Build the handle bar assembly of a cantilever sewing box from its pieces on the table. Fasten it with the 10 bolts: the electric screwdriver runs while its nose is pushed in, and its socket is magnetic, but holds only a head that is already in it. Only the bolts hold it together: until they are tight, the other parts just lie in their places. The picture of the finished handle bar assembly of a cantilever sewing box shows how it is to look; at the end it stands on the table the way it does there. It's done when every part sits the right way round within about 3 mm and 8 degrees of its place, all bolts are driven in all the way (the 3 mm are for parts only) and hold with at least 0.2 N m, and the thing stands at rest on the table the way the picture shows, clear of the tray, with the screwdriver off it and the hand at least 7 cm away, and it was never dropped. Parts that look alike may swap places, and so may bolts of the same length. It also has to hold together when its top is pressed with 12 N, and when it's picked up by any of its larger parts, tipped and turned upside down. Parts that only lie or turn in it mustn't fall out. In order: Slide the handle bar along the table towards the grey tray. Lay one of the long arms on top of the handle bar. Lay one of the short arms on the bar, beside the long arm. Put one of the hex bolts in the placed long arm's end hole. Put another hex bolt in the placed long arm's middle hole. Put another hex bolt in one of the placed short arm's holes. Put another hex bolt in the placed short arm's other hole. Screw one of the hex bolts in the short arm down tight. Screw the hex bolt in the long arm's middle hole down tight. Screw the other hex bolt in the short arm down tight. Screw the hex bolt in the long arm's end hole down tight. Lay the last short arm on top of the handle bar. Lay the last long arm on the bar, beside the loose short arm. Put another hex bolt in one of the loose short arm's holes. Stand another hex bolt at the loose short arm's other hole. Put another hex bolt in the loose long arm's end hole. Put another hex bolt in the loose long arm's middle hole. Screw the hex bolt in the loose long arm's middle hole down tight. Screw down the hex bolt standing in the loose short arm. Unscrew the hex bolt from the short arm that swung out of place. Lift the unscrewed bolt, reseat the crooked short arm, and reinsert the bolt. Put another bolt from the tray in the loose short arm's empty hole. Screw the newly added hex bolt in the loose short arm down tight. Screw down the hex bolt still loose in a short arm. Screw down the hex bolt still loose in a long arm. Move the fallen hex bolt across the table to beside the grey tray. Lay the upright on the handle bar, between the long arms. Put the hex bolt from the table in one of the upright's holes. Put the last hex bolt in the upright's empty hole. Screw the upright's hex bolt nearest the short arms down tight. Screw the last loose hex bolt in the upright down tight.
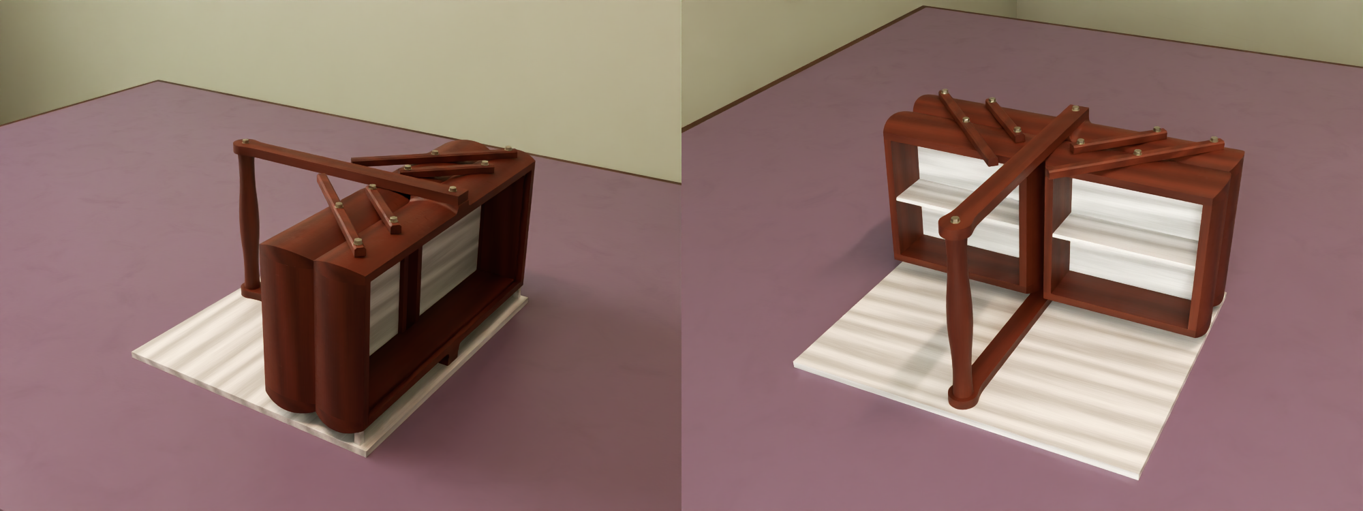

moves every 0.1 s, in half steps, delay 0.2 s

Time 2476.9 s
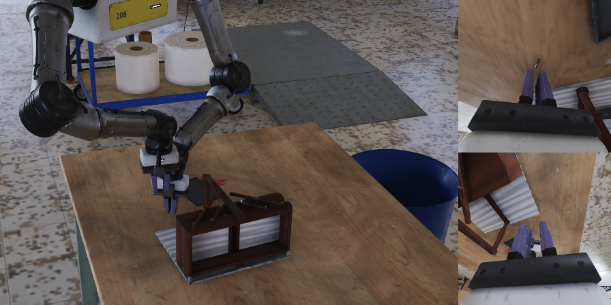C527 R461740664496600500404497473020e408660612 L466785705495599485599503485008e508702773

L500508500498500499500
L500504500
L500504500
hold
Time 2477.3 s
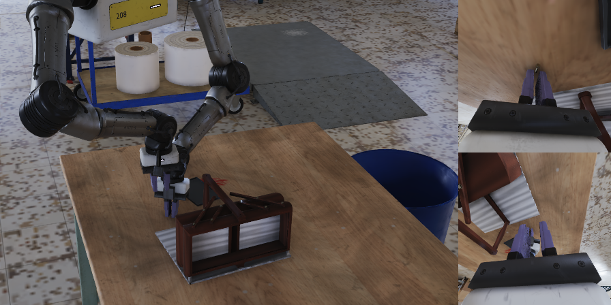C527 R461740664496600500404497473020e408660612 L466787705494598482599503485008e507703773

hold
L500502500500500500497
hold
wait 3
L501502498500500500497
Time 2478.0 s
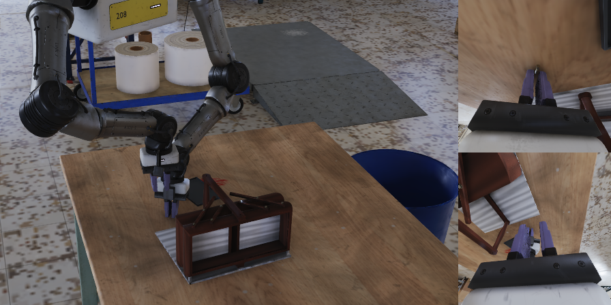C527 R461740664496600500404497473020e407660612 L466787705494598483599503485002e507703773

hold
hold
R500500500 L501502498500500500506
hold
hold
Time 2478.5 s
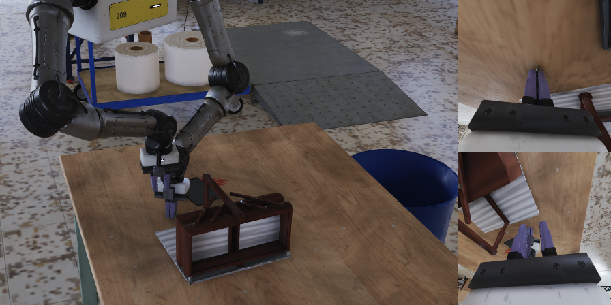C527 R461740664496600500404497473020e408660612 L466787705494598483599503485001e507703773

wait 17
L501500498
R503502508 L501484498
R508504521500502500500 L500466500498502499500
R515510540500504500500 L506462500497514492500
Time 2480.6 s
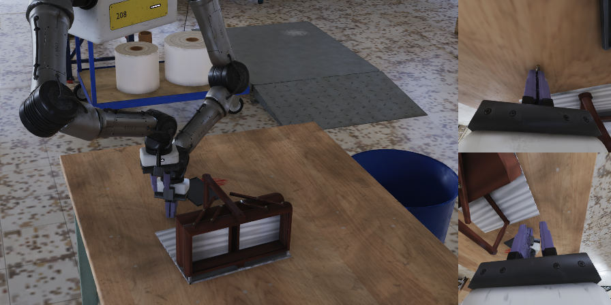C527 R461740664496600500404497473020e408660613 L466787705494598483599503485002e508702773

R519516557500506500500 L510472498495526482500e523490489
R521520567500506500500 L515482495493540472500
R521522570500508500500 L518488495491550465500
R520520563500508500500 L517490493492552464500
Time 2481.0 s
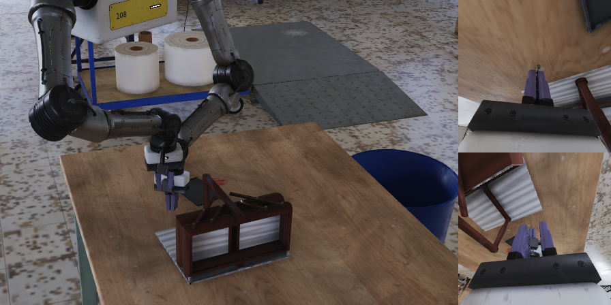C527 R465744676496600500403496477020e415667618 L468780704503598479594490467002e513700772

R516514551 L517492493492552464500
R511510533500502500500 L518492492492552464500
R507506519500502500500 L518492492491550465500e518488476
R503502508 L515490492491550465500
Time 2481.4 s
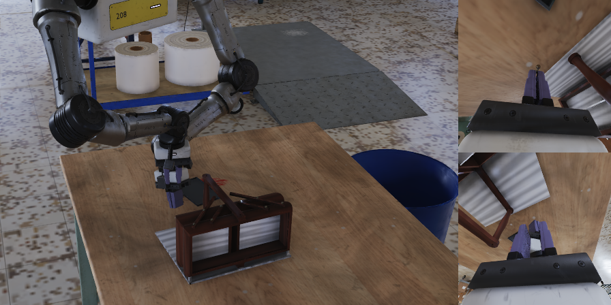C527 R468747687496600501402496481020e422673625 L471778703519593468567464435002e516698768

L512488492491550462500
L508488494492548461500
R499502502 L505486494495546461500
L504484493495546461500e507488471
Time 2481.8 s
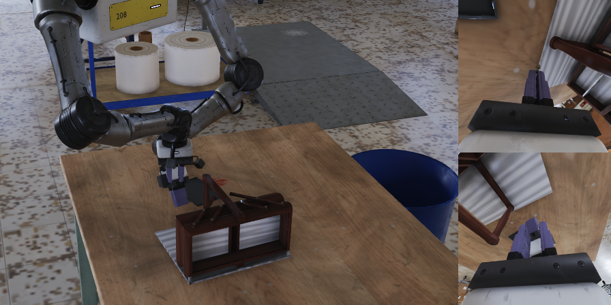C527 R469747688496600501402496481020e423674626 L473775702529583453527446420002e519696763

R500500500 L502484494495546458500e505492483
L500482494493544457500e497502503
L496480499493542457500e495508517
L494478498494542455500e494508522
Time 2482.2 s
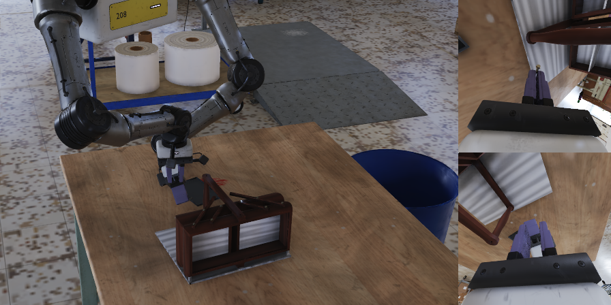C527 R469747688496600501402496481020e423674626 L474773701534573440486441420002e520695760

L493478496496542454500e496506520
L491476498494540452500e496506523
L489476501493538454500e499506523
L486476501494538452500e500504521
